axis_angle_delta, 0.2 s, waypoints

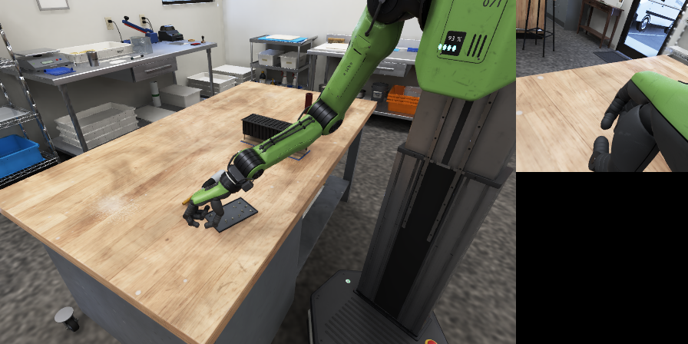R 508 -362 51, 33 13 -94, 76 -62 18, 4, tips 17 33 106, 18 60 108, 6 44 74, -10 40 66. Base. Camera 765 183 606, -54 -64 -54, -76 65 0

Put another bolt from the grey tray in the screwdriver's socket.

position: -0.1 0.0 0.0; rotation: -0.50 0.47 0.73 0.3; gripper: 0.4; thumb: 0.0 0.0 0.0; index: 0.0 0.0 0.0; middle: 0.0 0.0 0.0; ring: 0.0 0.0 0.0
base: 0.0 0.0 0.0
